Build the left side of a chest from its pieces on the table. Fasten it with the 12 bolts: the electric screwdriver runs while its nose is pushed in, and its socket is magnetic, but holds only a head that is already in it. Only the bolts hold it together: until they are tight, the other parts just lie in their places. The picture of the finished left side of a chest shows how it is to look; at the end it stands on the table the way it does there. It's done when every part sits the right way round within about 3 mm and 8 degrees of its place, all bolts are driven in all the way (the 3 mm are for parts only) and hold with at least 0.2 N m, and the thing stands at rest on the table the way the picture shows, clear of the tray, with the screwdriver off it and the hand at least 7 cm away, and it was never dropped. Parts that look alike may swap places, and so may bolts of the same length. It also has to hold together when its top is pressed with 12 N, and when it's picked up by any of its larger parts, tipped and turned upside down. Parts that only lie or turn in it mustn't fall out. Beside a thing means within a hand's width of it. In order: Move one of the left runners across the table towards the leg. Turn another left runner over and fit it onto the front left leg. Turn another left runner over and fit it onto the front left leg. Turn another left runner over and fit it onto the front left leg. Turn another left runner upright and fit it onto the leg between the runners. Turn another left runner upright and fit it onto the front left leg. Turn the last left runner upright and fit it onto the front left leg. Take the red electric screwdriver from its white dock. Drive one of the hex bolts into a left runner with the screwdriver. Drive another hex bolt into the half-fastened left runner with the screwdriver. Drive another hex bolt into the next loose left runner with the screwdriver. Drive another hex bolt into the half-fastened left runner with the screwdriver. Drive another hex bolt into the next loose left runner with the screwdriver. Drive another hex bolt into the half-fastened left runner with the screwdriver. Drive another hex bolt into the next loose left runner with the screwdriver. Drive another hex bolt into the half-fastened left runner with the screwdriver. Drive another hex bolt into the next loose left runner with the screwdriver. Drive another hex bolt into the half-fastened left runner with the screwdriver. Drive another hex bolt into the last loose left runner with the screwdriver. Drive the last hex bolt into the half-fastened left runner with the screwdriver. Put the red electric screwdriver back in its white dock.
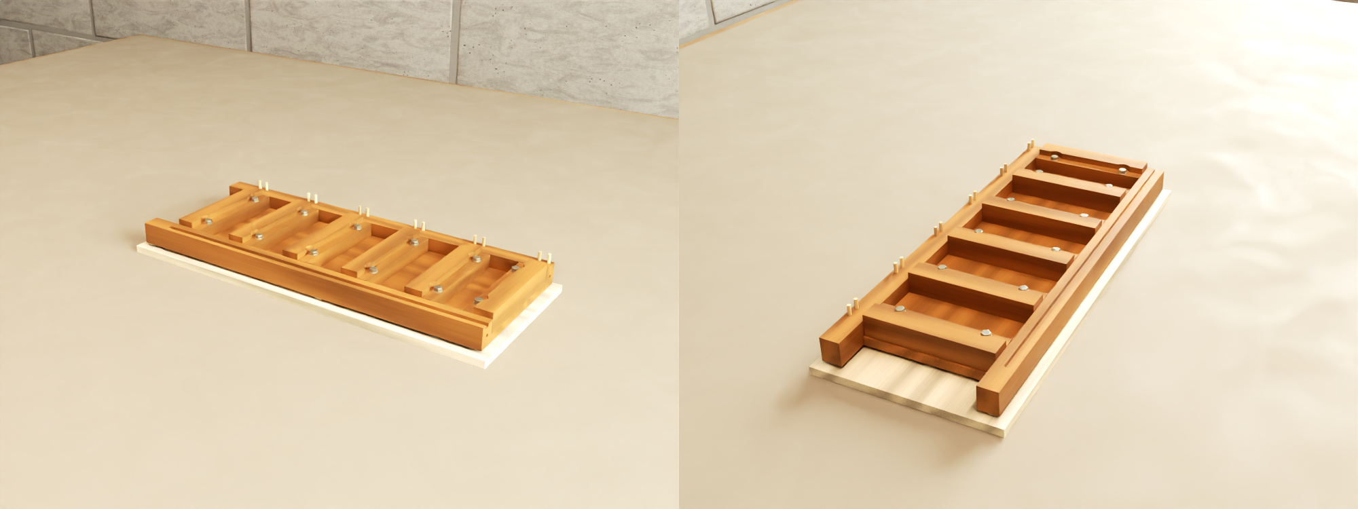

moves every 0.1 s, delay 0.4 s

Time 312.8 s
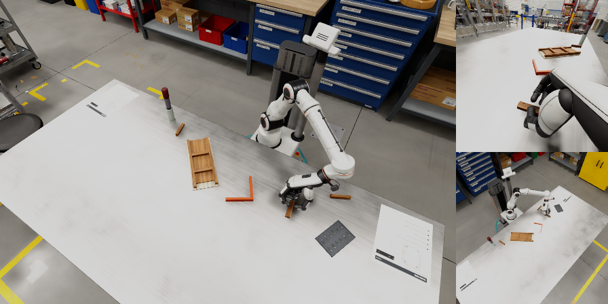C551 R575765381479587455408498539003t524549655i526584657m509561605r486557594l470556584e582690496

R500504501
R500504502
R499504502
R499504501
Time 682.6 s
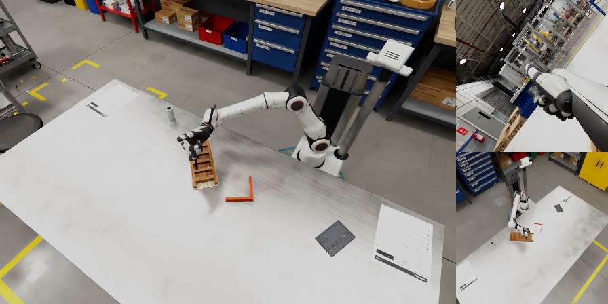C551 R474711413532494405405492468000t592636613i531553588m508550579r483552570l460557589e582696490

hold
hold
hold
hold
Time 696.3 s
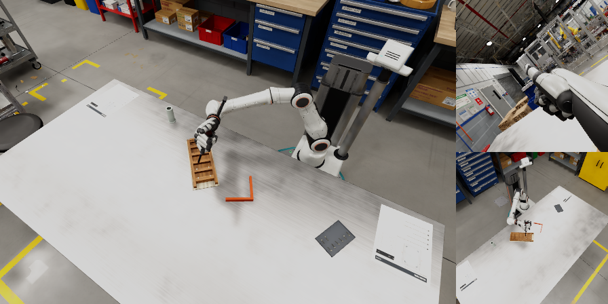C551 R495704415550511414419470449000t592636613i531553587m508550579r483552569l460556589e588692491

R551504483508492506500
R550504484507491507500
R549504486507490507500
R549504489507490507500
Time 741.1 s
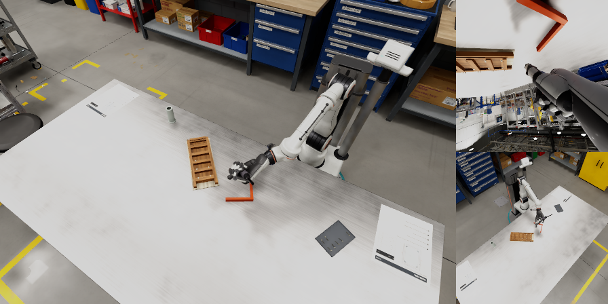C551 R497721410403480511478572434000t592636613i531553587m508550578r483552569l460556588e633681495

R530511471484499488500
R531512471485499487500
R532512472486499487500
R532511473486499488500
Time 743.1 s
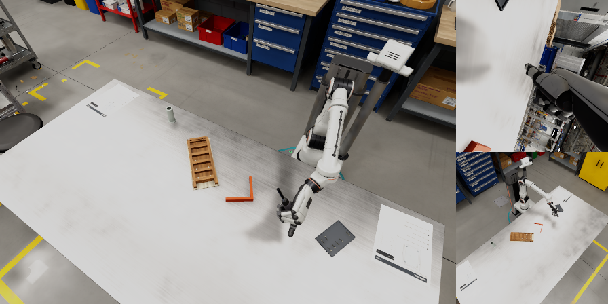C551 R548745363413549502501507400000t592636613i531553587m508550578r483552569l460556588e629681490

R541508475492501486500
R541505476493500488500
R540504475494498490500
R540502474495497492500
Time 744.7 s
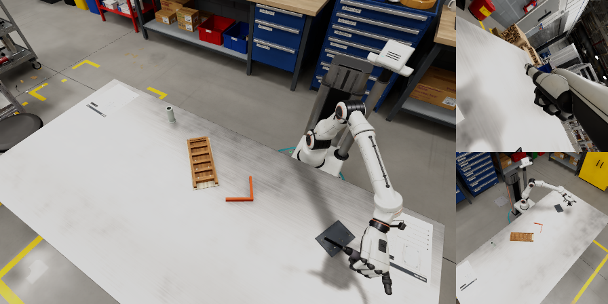C551 R624757310458588476493470405000t592636613i531553587m508550578r483552569l460556588e635688460

R517501495496508484500
R515502498497508484500
R514502499497508484500
R512501500498508484500
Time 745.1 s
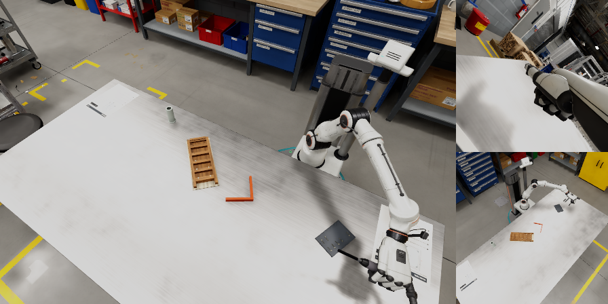C551 R641758300473592471484466407000t592636613i531553587m508550578r483552569l460556588e639692451

R511502500499509485500
R511501500499509485500
R511503500500509486500
R511504501500510486500
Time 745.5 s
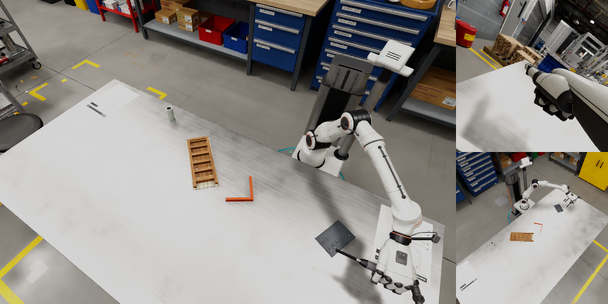C551 R650760298493594468464468413000t592636613i531553587m508550578r483552569l460556588e639693450

R511504501500510486500
R510503501500509486500
R508504501501508488500
R506506501502507491500
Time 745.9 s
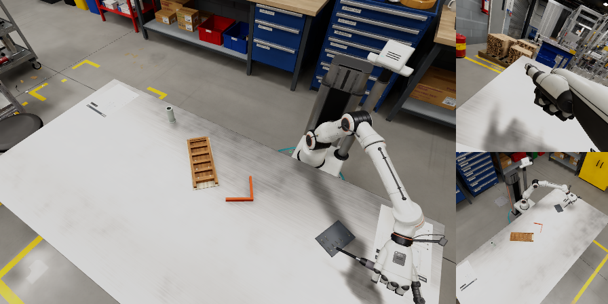C551 R656762297510593466445477420000t592636613i531553587m508550578r483552569l460556588e640694448

R505507503502505494500
R503507504502503496500
R500506504502501499500
R498504503
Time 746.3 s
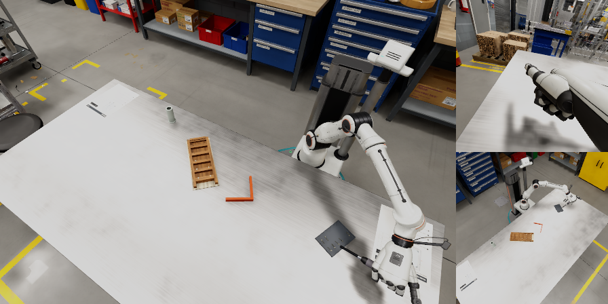C551 R661764297525590463430490429000t592636613i531553587m508550578r483552569l460556588e641695447

R499502502
hold
hold
R499497502501500501500
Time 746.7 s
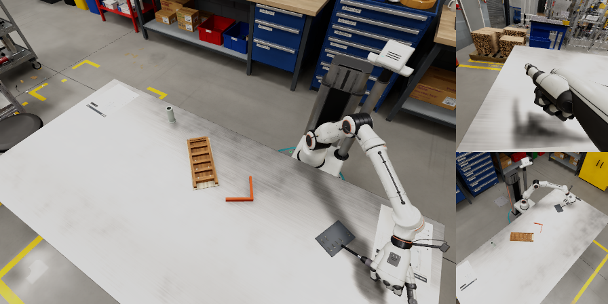C551 R662768298528589463427495432000t592636613i531553587m508550578r483552569l460556588e641695446

hold
hold
hold
hold
hold
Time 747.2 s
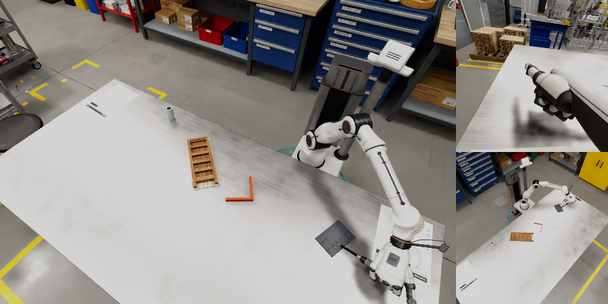C551 R662768298528589464427495431000t592636613i531553587m508550578r483552569l460556588e641695446

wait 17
R499499502
R499500503
R498500503
R498499503
R498498504
R497498504
R497498503
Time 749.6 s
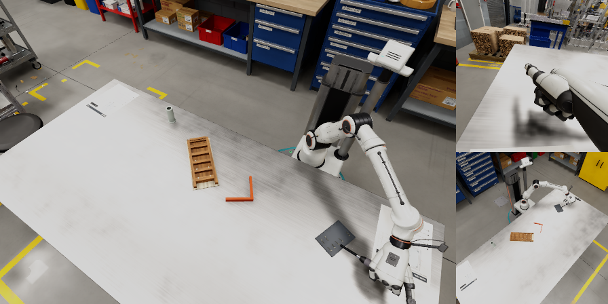C551 R662769298528589464427495431000t592636613i531553587m508550578r483552569l460556588e641695447

R498499503
hold
R498498502
R498498503
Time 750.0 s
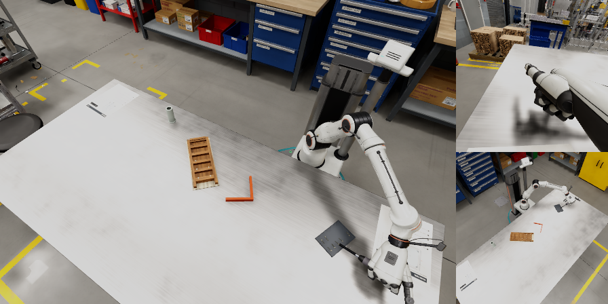C551 R661769299528589464427495432000t592636613i531553587m508550578r483552569l460556588e640695447

hold
R499498503
R498499503
R497499503
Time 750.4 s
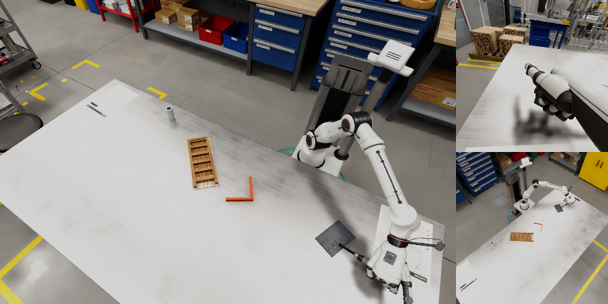C551 R661769300528589464427495431000t592636613i531553587m508550578r483552569l460556588e640694448

R496499505
R496498506
R496497506
R495497506
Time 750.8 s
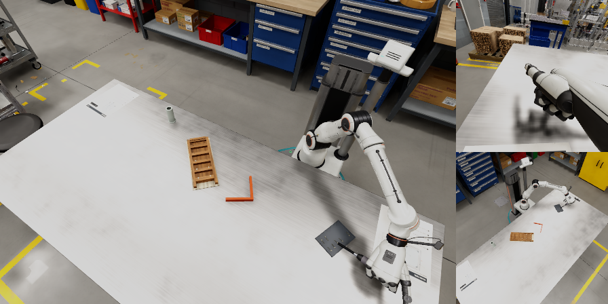C551 R660770301528589464427495431000t592636613i531553587m508550578r483552569l460556588e640694449

R494498507
R494498508
R494498508
R494498508
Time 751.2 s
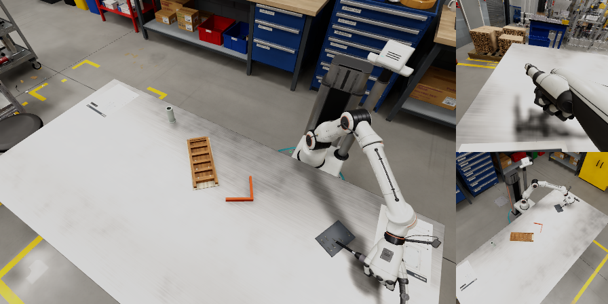C551 R659770302528589464427495431000t592636613i531553587m508550578r483552569l460556588e639693450

R494498507
R495498507
R495498507
R495498507
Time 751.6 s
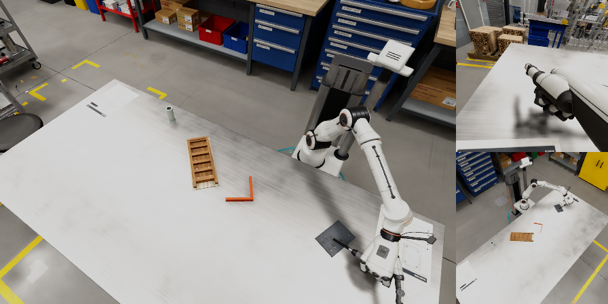C551 R656770305528589464427495431000t592636613i531553587m508550578r483552569l460556588e638691453

R496498506
R497498504
R497498503
R497499503
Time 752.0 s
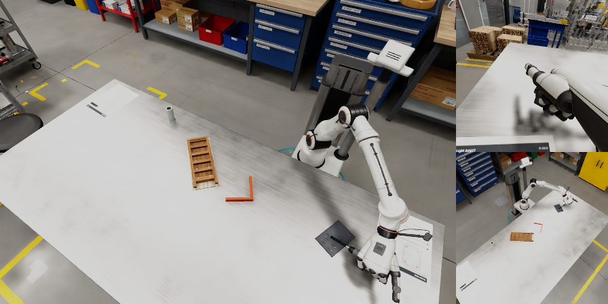C551 R654770308528589464427495431000t592636613i531553587m508550578r483552569l460556588e637690456

R498498503
hold
R499498502
hold
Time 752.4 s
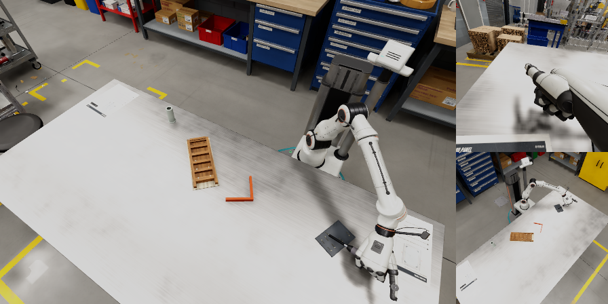C551 R653770309528589464427495431000t592636613i531553587m508550578r483552569l460556588e637689457

R499497501
R500496501
R499495502
hold
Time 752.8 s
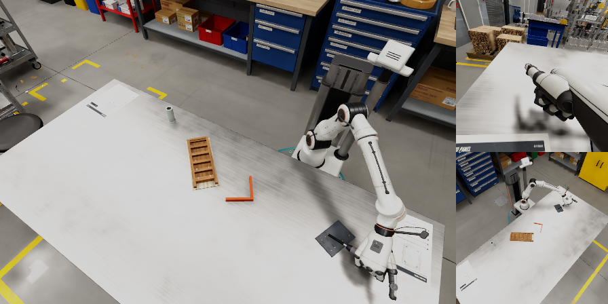C551 R652770310528589464427495431000t592636613i531553587m508550578r483552569l460556588e637689457

R499496502
hold
R501497501
R502497499
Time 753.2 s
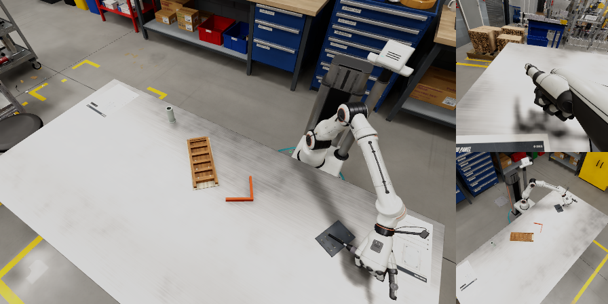C551 R652769310528589464427495431000t592636613i531553587m508550578r483552569l460556588e637689457

R503497498
R503497498
R503497498
hold
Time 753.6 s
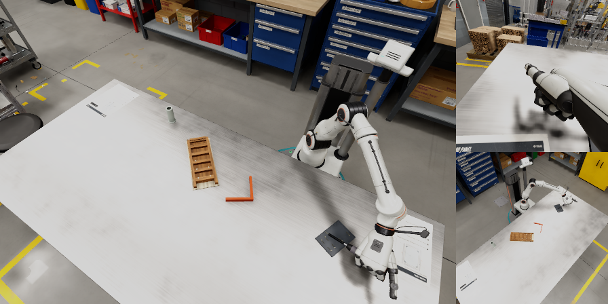C551 R653768310528589464427495431000t592636613i531553587m508550578r483552569l460556588e636689458

R500498500
hold
hold
hold
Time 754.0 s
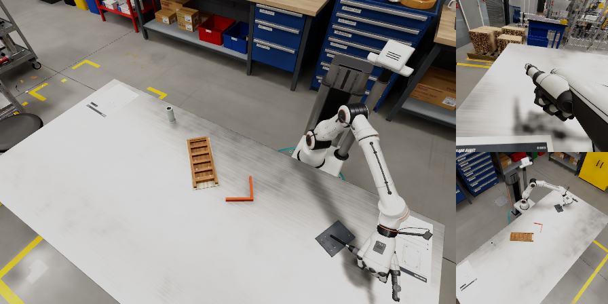C551 R654768308528589464427495431000t592636613i531553587m508550578r483552569l460556588e637690456

hold
hold
hold
hold
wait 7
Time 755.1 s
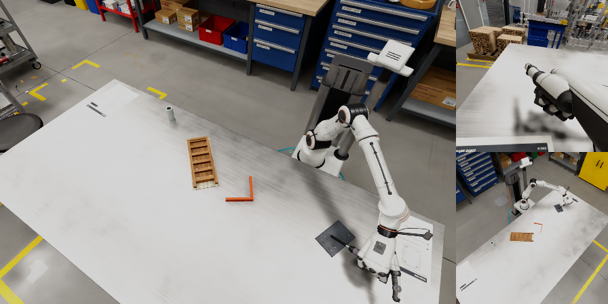C551 R654768308528589464427495431000t592636613i531553587m508550578r483552569l460556588e637690456

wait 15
R499491502
R498481503
R492473506499501500500
R485471509498501500500
